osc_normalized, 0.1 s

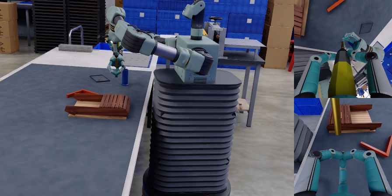R 449 -163 113, 7 81 -59, 81 -39 -44, 0, tips 0 -9 131, 6 4 131, -7 4 130. L 453 -77 275, -2 -48 -87, 77 -56 29, 27, tips 0 20 144, 10 -20 143, -22 1 143. Base. Camera 489 1777 652, -11 -94 -33, -99 10 5

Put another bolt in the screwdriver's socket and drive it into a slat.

[0.000, 0.000, 0.000, 0.000, 0.000, 0.000, 1.00, 0.000, 0.000, 0.000, 0.000, 0.000, 0.000, 0.000, 0.000, 0.000, 0.001, -0.008, -0.010, 0.000, 0.000, 0.000, 0.83, 0.000, 0.000, 0.000, 0.000, 0.000, 0.000, 0.000, 0.000, 0.000, 0.000, 0.000, 0.000]
